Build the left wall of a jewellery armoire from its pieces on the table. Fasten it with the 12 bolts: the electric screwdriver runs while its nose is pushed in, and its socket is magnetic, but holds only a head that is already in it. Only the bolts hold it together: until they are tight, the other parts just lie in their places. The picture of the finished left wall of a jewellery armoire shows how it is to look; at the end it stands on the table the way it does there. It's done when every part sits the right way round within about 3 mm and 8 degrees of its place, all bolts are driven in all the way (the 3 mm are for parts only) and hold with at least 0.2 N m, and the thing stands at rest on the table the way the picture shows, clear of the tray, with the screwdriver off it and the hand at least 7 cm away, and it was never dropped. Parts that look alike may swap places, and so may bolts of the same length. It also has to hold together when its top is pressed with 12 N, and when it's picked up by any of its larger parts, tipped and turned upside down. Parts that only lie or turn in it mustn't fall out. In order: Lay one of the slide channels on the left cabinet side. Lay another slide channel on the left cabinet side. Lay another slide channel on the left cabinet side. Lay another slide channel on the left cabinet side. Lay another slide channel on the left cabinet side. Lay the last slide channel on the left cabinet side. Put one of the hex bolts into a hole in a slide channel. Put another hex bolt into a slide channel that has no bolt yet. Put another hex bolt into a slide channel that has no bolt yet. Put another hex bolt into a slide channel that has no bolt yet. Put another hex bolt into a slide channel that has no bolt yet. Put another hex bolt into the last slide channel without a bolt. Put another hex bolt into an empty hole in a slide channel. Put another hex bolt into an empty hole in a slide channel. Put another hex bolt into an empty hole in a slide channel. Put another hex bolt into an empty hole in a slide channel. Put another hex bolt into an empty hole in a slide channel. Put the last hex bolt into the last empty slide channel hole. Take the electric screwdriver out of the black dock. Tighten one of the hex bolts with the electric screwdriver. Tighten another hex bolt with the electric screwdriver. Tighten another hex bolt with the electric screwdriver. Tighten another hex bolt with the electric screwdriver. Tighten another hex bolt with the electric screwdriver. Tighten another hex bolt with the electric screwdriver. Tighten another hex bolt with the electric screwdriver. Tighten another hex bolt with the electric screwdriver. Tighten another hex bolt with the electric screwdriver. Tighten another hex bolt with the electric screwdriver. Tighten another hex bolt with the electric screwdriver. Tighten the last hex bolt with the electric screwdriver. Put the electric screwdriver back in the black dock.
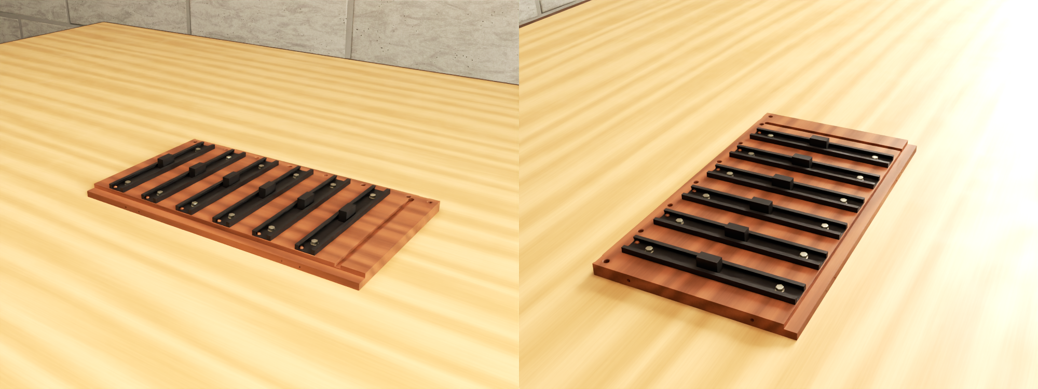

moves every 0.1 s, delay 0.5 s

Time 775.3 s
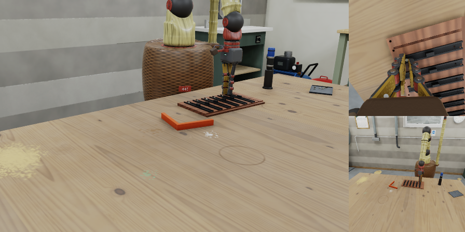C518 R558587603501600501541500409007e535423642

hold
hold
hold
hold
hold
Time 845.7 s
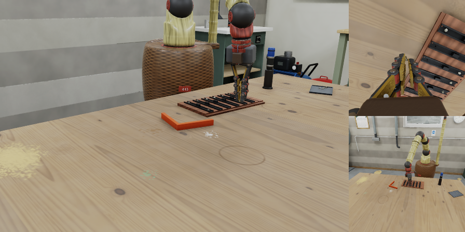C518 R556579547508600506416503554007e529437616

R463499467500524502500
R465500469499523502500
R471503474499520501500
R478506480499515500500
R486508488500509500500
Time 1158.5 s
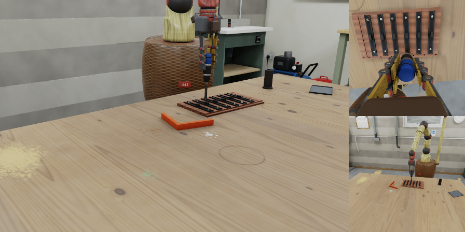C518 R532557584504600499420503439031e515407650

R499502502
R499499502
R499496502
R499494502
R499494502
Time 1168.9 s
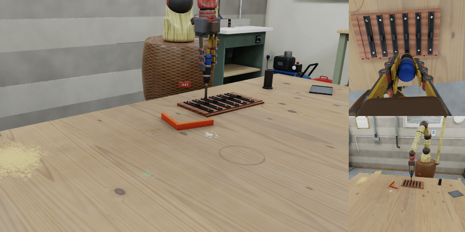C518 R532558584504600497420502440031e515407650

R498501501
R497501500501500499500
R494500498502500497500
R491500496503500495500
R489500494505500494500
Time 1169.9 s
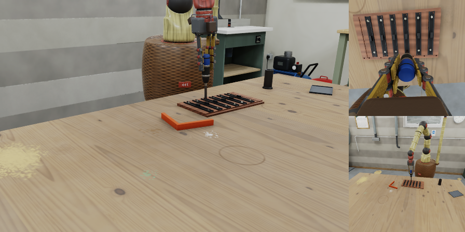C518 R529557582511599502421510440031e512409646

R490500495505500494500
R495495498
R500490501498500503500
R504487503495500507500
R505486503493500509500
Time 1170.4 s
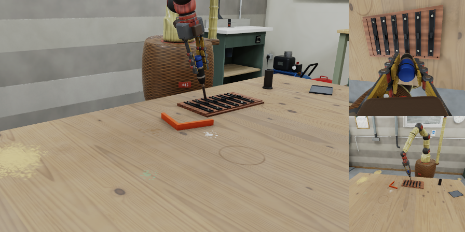C518 R522559577530594517425534443031e503416634

R505489501492500511500
R504493499491500512500
R504496498491500513500
R504496498491500512500
R503497499493500509500
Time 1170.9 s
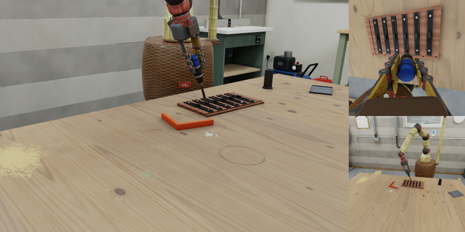C518 R522556576528595516424532443031e505412639

R501497500496500505500
hold
R499498501
hold
hold
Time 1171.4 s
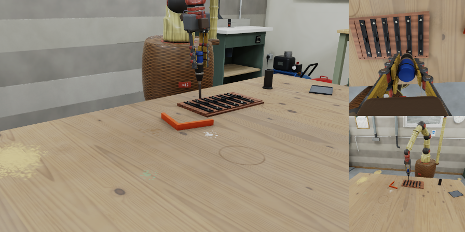C518 R524554575507600499420505440031e512408648

hold
hold
hold
hold
hold
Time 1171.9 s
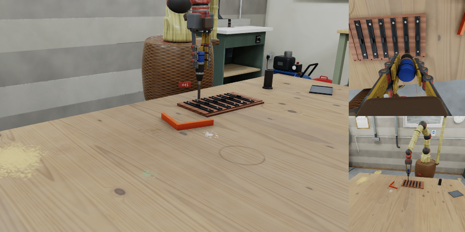C518 R524554575504600497420501440031e512407648

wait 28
R498498502
R497500504
R496501505499500500500
R496502505
R497502503
R498502502
R498501501
R498502501
R499503502
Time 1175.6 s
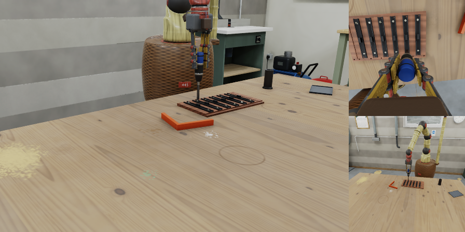C518 R523555577504600496420501440031e512407649

R499503501
R499503501
R499503501
hold
R499502501
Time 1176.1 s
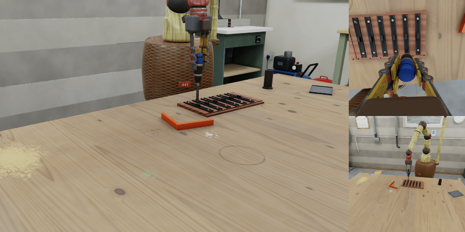C518 R523556577504600496420501440031e511408648

R499502501
hold
R499502501
R499502501
hold
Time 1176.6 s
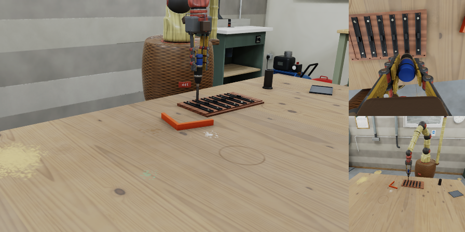C518 R523557577504600497420501440031e512408647

R499502501
hold
R499502501
hold
R499502501
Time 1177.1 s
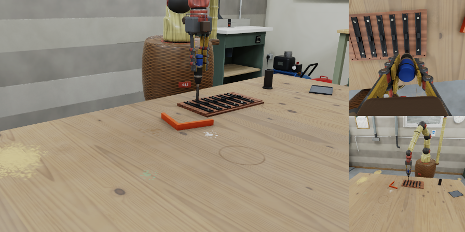C518 R523557577504600497420501440031e512408647

hold
R499502501
hold
R499502501
hold
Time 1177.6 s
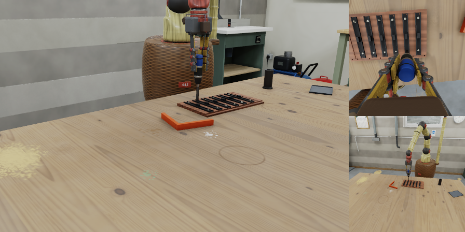C518 R523557577504600497420501440031e512409647

R499502501
hold
R499503501
hold
hold
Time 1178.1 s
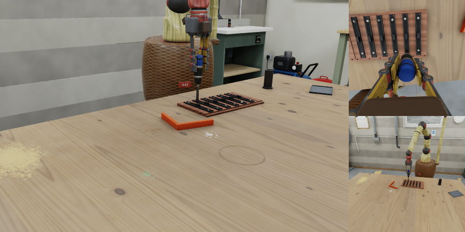C518 R523557577504600497420501440031e512409647

hold
hold
hold
hold
hold
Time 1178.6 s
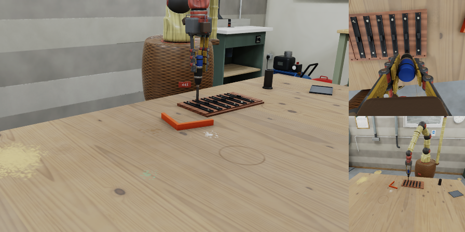C518 R523558577504600497420501440031e512409647

hold
hold
hold
hold
hold
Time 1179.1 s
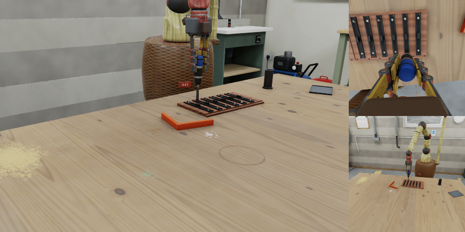C518 R523558577504600497420501440031e512409647

hold
hold
R498501501500500499500
R496501500501500498500
R493500497503500496500
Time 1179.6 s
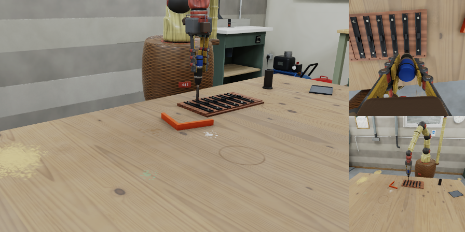C518 R523558577504600497420501440031e512409647

R491499495504500494500
R488500493506500493500
R486501492506501492500
R485502491507501491500
R484502491507500491500
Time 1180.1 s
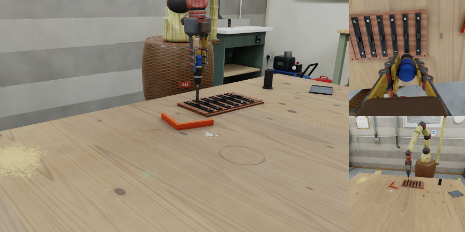C518 R522557576507600499420505440031e510409645

R486502491506500491500
R488501492506500492500
R493498495503500495500
R497494499
R502489502496500504500
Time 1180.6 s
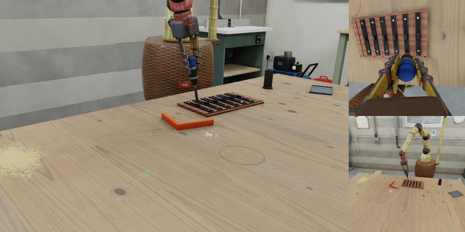C518 R515558571525596513423528442031e502415634

R505486503494500508500
R506487501492500511500
R505491500491500513500
R504494499491500513500
R504495499491500512500
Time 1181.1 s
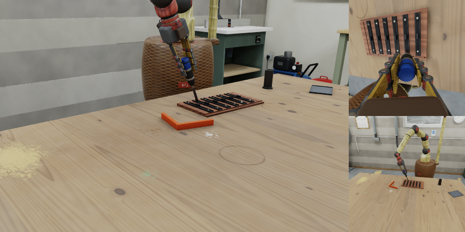C518 R512558569532593517426536444031e499417631

R503497499492500510500
R502498500494500507500
R500498500497500504500
hold
R499497500
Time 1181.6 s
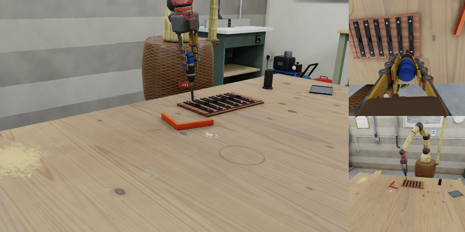C518 R515554568510599501420509440031e506410642

R499497500500500499500
hold
hold
hold
hold
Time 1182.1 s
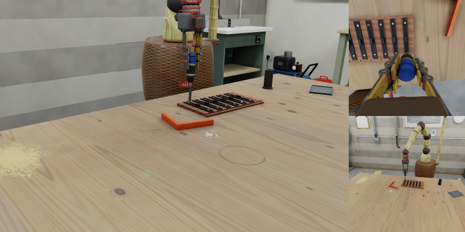C518 R516554568503600496420500440031e509409644

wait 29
R499499503
R497500505
R496501506
R495501506
R496502505
R498502503
R500501502
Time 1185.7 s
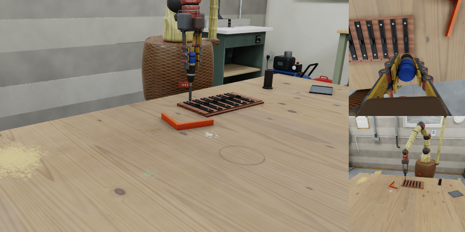C518 R515554568504600496420501440031e508409644

R500502502
R500503502
R499503501
R499503501
R499503501500500500500
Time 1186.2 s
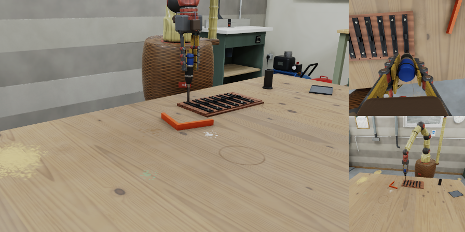C518 R514555570504600496420501440031e508409644

R499503501
R500503502
hold
hold
R499503501
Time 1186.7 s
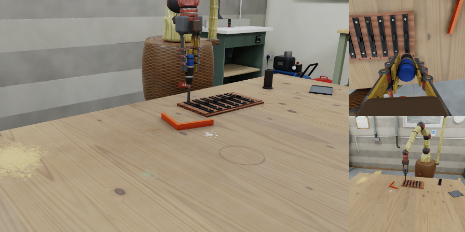C518 R514556570505600496420502440031e508410643

hold
hold
hold
R499503502
hold
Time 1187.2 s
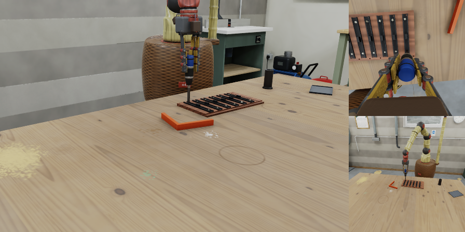C518 R514557570504600496420501440031e508410643

hold
R500502502
hold
hold
R500503502
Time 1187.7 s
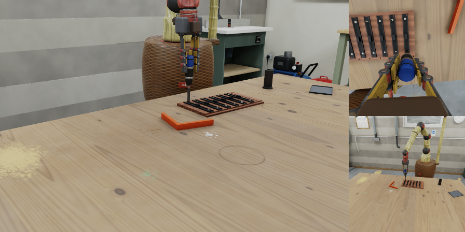C518 R514557570505600496420501440031e508410643

hold
hold
hold
hold
R499503501
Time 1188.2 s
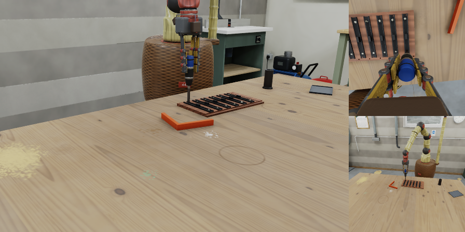C518 R514557570504600496420501440031e508410643

hold
hold
hold
hold
hold
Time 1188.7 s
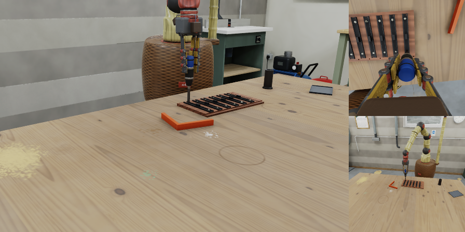C518 R514558570504600496420501440031e508410643

R499503502
hold
hold
R500502502
hold
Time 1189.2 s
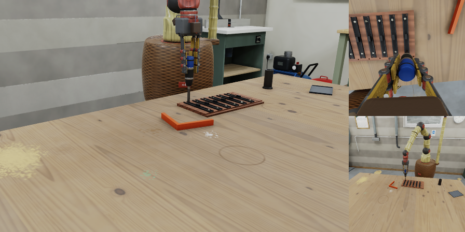C518 R514558570504600496421501439031e508410643

hold
hold
hold
hold
hold
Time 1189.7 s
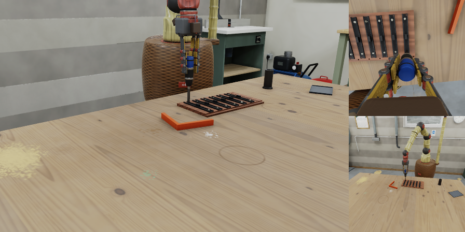C518 R514558570504600496420501440031e508410643

hold
hold
hold
hold
hold
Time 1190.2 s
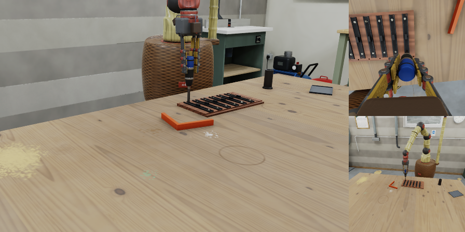C518 R514558570504600496420501440031e508410643

hold
hold
hold
hold
hold
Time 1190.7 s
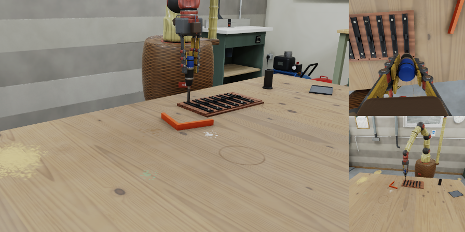C518 R514558570504600496420501440031e508410643

hold
hold
hold
hold
hold
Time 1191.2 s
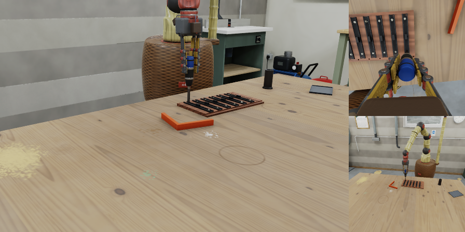C518 R514558570504600496420501440031e508410643

hold
hold
hold
hold
hold
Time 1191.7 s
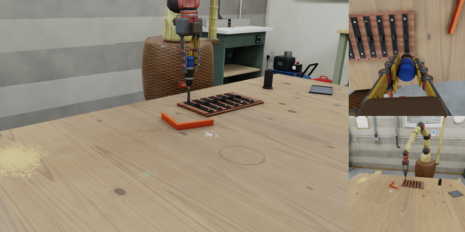C518 R514558570504600496420501440031e508410643

hold
hold
hold
hold
hold
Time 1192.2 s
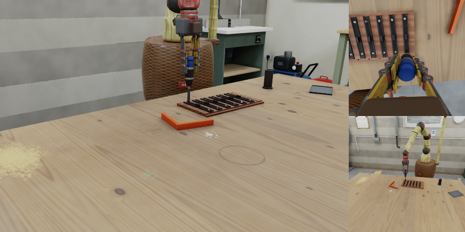C518 R514558570504600496420501440031e508410643

hold
hold
hold
hold
hold
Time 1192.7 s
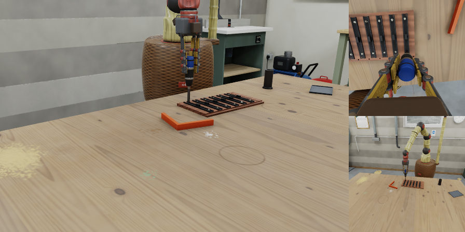C518 R514558570504600496420501440031e508410643

hold
hold
hold
hold
R500502503499500500500
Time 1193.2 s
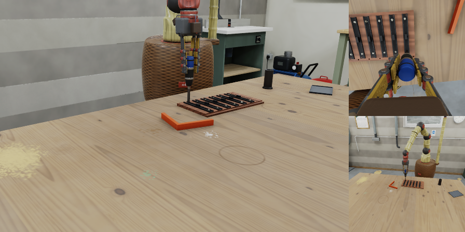C518 R514558570504600496420501440031e508410643

R502501504499500501500
R505500506497500504500
R508500509496500506500
R511500511494500508500
R514501513493500509500
